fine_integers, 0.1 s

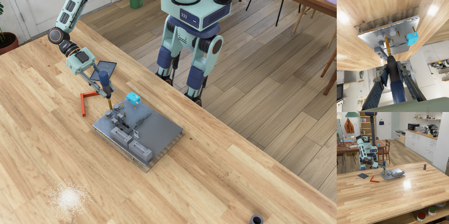R 622 138 942, -9 86 -50, -99 -11 0, 29. Base. Camera 1016 913 1765, -45 -48 -75, -72 69 0
62151,13812,94170,-16814,15117,9711,2920,0,0,0

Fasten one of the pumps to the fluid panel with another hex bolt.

62223,13743,93970,-16809,15106,9716,0,1,15,0
